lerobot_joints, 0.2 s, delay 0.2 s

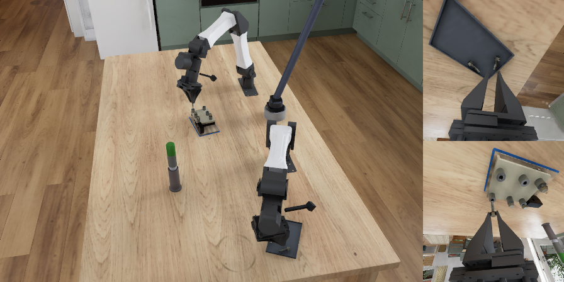R joints 36 14 95 47 89 -1, 376 -65 96, 32 25 -91, -61 80 1, 13. L joints -68 53 43 82 90 -66, 197 751 49, 1 2 -100, -4 100 2, 17. Camera 510 1535 1064, -11 -79 -60, -99 16 -4
{"right_j1.pos": 36.3, "right_j2.pos": 14.0, "right_j3.pos": 95.3, "right_j4.pos": 46.8, "right_j5.pos": 88.9, "right_j6.pos": -0.7, "right_grip.pos": 18, "left_j1.pos": -68.3, "left_j2.pos": 53.5, "left_j3.pos": 43.2, "left_j4.pos": 82.1, "left_j5.pos": 89.7, "left_j6.pos": -66.2, "left_grip.pos": 23}

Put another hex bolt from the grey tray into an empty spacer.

{"right_j1.pos": 36.3, "right_j2.pos": 14.0, "right_j3.pos": 95.3, "right_j4.pos": 46.8, "right_j5.pos": 88.9, "right_j6.pos": -0.7, "right_grip.pos": 14, "left_j1.pos": -68.4, "left_j2.pos": 55.5, "left_j3.pos": 40.8, "left_j4.pos": 83.5, "left_j5.pos": 89.7, "left_j6.pos": -66.5, "left_grip.pos": 23}
